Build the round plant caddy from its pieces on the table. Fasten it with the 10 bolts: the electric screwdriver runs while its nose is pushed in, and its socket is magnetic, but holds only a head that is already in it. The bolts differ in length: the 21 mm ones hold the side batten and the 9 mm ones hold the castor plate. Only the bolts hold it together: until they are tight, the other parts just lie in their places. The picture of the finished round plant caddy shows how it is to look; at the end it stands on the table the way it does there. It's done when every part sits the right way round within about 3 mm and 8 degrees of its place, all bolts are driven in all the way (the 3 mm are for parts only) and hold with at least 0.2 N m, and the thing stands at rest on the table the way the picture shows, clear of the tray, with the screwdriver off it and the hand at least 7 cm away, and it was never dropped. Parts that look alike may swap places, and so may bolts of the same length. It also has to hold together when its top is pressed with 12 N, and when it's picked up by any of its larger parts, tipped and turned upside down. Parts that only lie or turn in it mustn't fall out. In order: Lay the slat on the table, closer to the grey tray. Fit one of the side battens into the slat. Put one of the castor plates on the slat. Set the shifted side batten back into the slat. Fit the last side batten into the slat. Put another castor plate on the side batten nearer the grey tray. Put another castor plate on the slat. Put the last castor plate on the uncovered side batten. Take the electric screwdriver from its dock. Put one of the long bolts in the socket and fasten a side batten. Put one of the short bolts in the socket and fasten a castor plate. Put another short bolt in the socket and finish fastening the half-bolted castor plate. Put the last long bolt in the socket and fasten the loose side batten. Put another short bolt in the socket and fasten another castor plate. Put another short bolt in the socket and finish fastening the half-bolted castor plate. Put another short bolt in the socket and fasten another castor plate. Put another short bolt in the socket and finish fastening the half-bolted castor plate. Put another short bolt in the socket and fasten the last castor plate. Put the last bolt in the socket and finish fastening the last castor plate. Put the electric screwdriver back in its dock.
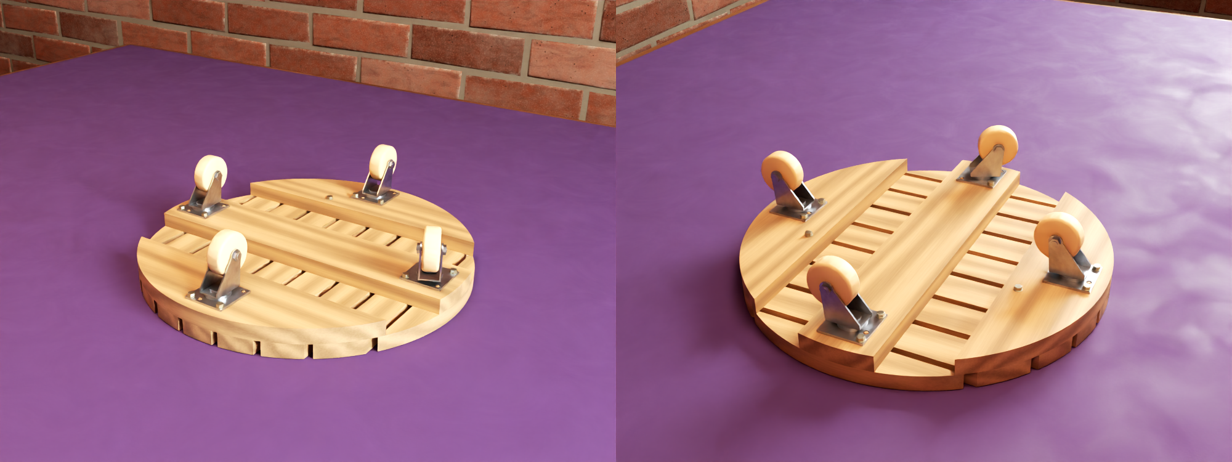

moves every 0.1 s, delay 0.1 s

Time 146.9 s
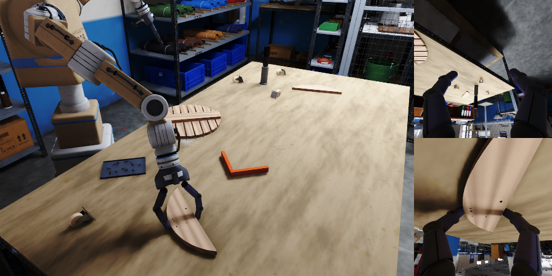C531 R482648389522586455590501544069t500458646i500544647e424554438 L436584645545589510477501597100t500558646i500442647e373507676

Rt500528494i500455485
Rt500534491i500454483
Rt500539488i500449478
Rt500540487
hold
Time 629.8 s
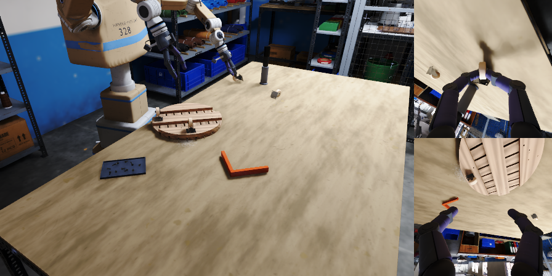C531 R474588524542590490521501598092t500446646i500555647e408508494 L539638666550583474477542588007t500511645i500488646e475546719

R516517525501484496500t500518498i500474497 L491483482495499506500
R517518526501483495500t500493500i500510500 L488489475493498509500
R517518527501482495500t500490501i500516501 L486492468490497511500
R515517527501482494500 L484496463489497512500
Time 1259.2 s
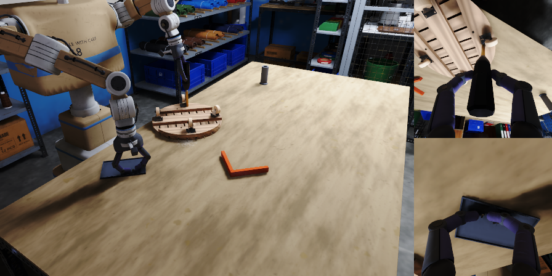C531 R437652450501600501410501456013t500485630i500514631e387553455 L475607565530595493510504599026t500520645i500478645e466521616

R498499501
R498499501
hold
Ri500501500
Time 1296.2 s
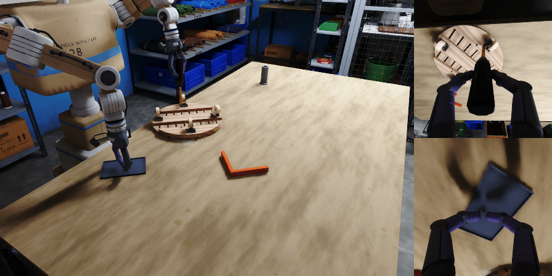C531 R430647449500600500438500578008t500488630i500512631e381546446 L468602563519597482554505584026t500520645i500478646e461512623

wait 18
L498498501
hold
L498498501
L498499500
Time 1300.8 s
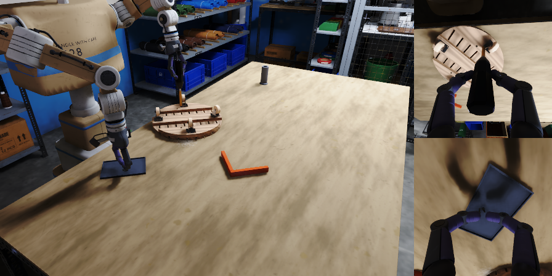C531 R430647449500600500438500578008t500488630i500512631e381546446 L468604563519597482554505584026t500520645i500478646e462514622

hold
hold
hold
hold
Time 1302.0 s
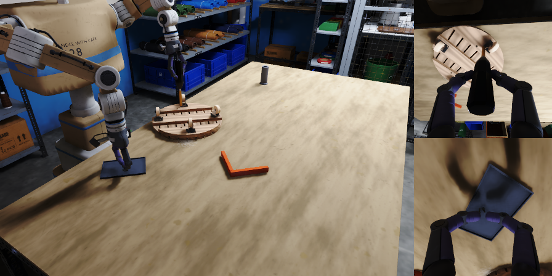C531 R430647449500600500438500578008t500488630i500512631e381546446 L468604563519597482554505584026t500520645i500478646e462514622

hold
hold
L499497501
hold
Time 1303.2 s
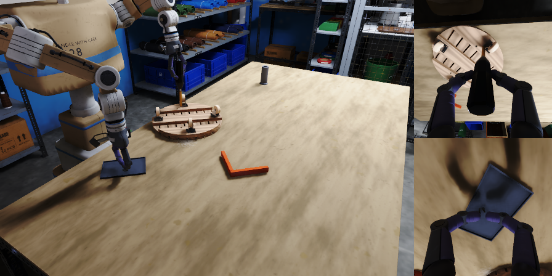C531 R430647449500600500438500578008t500488630i500512631e381546446 L468605564519597482554505584026t500520645i500478646e462514622

hold
hold
hold
hold
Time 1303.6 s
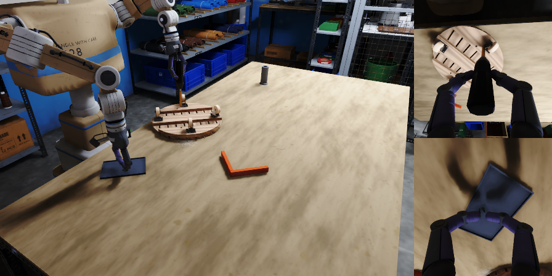C531 R430647449500600500438500578008t500488630i500512631e381546446 L468605564519597482554505584026t500520645i500478646e462514623

hold
hold
hold
hold
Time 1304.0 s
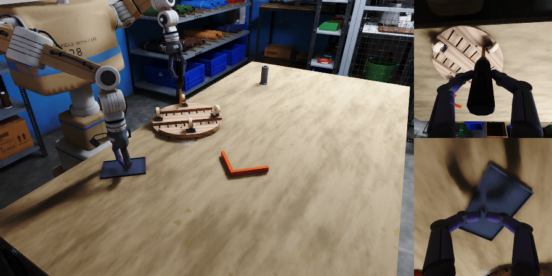C531 R430647449500600500438500578008t500488630i500512631e381546446 L468605564519597482554505584026t500520645i500478646e462514623

hold
hold
hold
hold
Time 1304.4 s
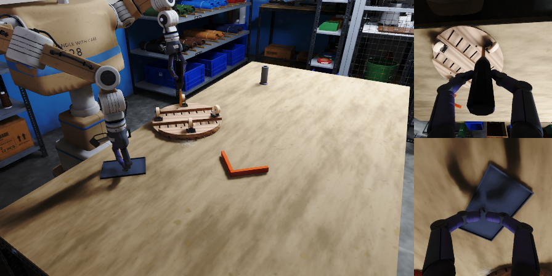C531 R430647449500600500438500578008t500488630i500512631e381546446 L468605564519597482554505584026t500520645i500478646e462514623

hold
hold
hold
hold
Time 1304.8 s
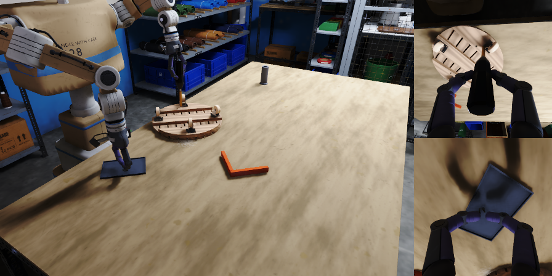C531 R430647449500600500438500578008t500488630i500512631e381546446 L468605564519597482554505584026t500520645i500478646e462514623

hold
hold
hold
hold
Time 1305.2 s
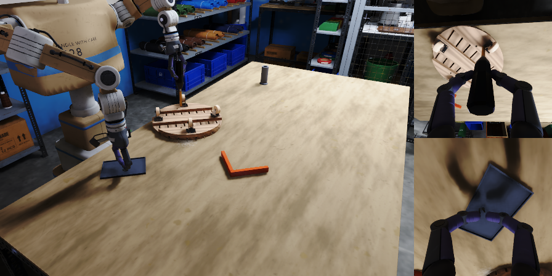C531 R430647449500600500438500578008t500488630i500512631e381546446 L468605564519597482554505584026t500520645i500478646e462514623

hold
hold
hold
hold
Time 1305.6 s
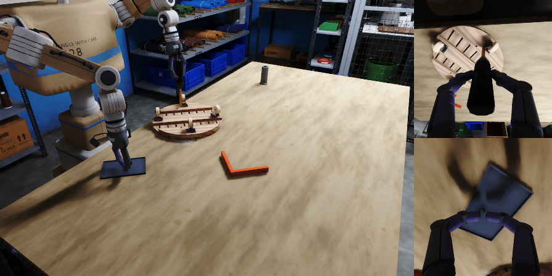C531 R430647449500600500438500578008t500488630i500512631e381546446 L468605564519597482554505584026t500520645i500478646e462514623

hold
hold
hold
hold
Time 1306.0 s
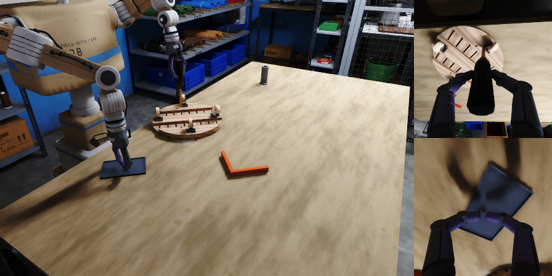C531 R430647449500600500438500578008t500488630i500512631e381546446 L468605564519597482554505584026t500520645i500478646e462514623

hold
hold
hold
L498499500
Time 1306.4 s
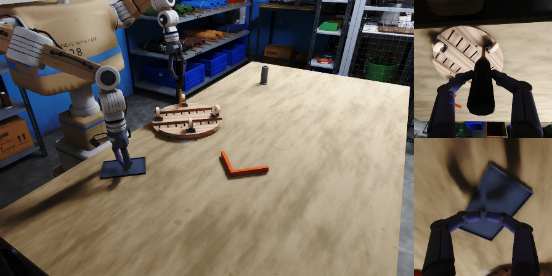C531 R430647449500600500438500578008t500488630i500512631e381546446 L468605564519597482554505584026t500520645i500478646e462514623

L498501500
L499503500
L499504501
hold
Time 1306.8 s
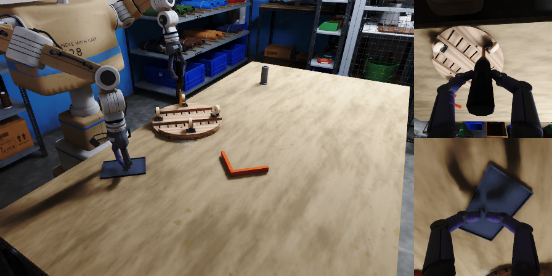C531 R429647449500600500438500578008t500488630i500512631e381546446 L468605564519597482554505584026t500520645i500478646e462514622

hold
hold
hold
hold
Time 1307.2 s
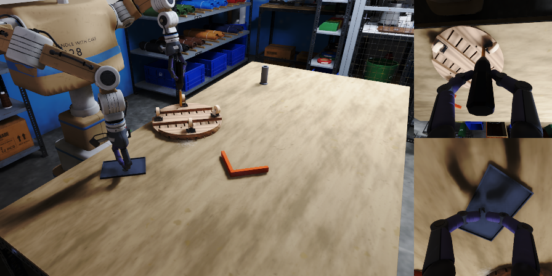C531 R429647449500600500438500578008t500488630i500512631e381546446 L468606564519597482554505584026t500520645i500478646e462515622

hold
hold
Le509519501
hold
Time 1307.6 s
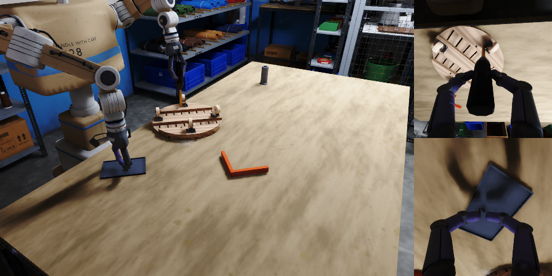C531 R429647449500600500438500578008t500488630i500512631e381546446 L468606564519597482554505584026t500520645i500478646e462515622

L499502501
hold
hold
L499502501
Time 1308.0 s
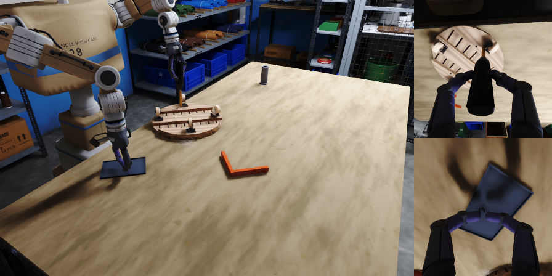C531 R429647449500600500438500578008t500488630i500512631e381546446 L468606564519597482554505584026t500520645i500478646e464519623

hold
hold
hold
L498502500
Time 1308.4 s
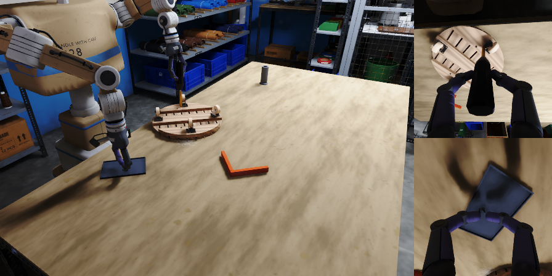C531 R429647449500600500438500578008t500488630i500512631e381546446 L468606564519597482554505584026t500520645i500478646e464519623

hold
hold
L499502501
hold
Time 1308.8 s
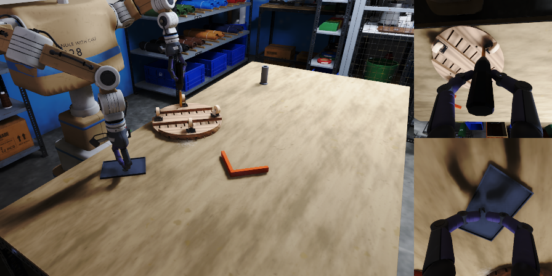C531 R429647449500600500438500578008t500488630i500512631e381546446 L468606563519597482554505584026t500520645i500478646e464519623

hold
hold
hold
L499502501
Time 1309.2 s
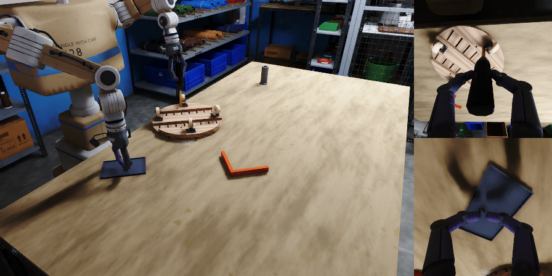C531 R429647449500600500438500578008t500488630i500512631e381546446 L468606563519597482554505584026t500520645i500478646e464519623

hold
hold
R499500500t500499500i500501500 L498502501
R498502500
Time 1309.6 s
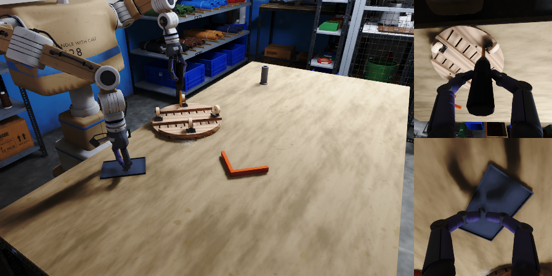C531 R429647449500600500438500578008t500488630i500512631e381546446 L468607564519597482554505584026t500520645i500478646e465519623

R498504501500502500500t500497500i500503500
R498506501500503500500i500502500
R498507500500503499500
R498506500
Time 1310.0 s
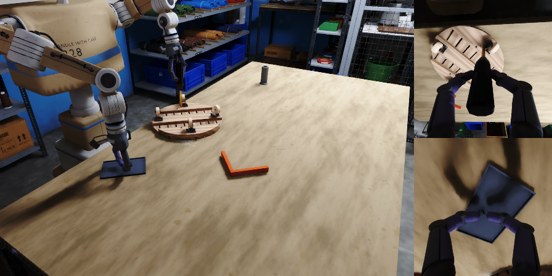C531 R429649449500600500440500580012t500485630i500514631e381548447 L468607564519597482554505584026t500520645i500478646e465519623

R499504500
R499502500 L499502501
hold
hold
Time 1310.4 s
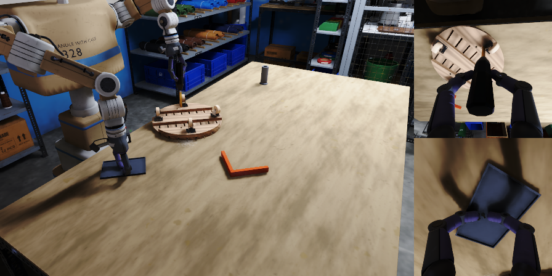C531 R429652449501600500441501581013t500485630i500514631e381550446 L468607564519597482554505584026t500520645i500478646e465519623

R499499501
hold
hold
hold
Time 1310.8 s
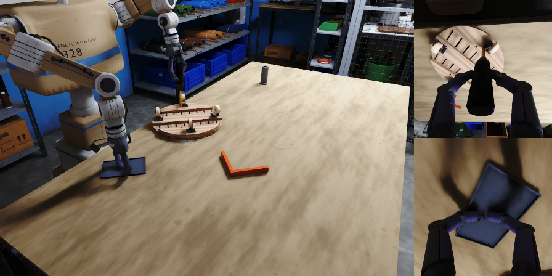C531 R429652449501600500441501581013t500485630i500514631e381550446 L468607564519597482554505584026t500520645i500478646e465519623

Rt500506500i500495500
hold
Ri500495500
Rt500503500i500495499
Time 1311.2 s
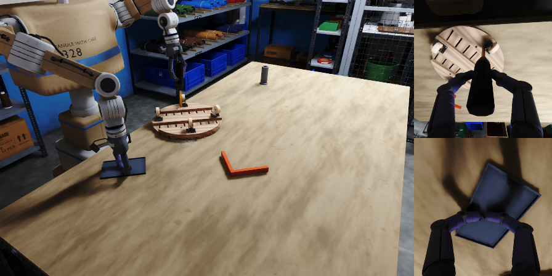C531 R429652449501600500441501581006t500489630i500511631e381550446 L468607564519597482554505584026t500520645i500478646e465519623

Rt500499500i500498499
Rt500501498i500496497
Rt500502497i500496497
Rt500504498i500496498
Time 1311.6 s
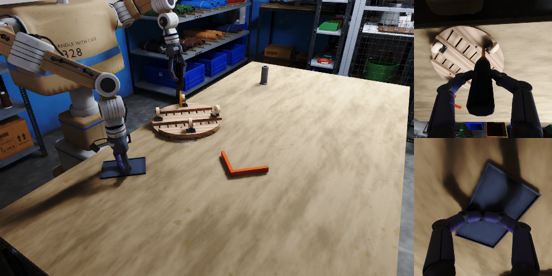C531 R429652449501600500441501581003t500489630i500509630e381550446 L468607564519597482554505584026t500520645i500478646e465519623

hold
Ri500497499
hold
hold
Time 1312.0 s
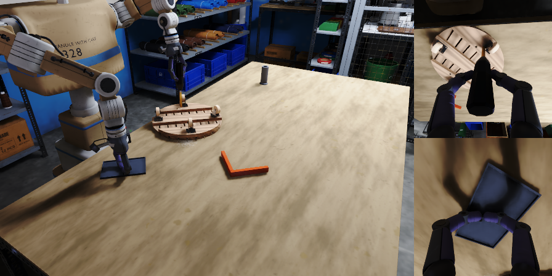C531 R429652449501600500441501581002t500490630i500508630e381550446 L468607564519597482554505584026t500520645i500478646e465519623

hold
R497498500t500503497
R496498500
R493498500
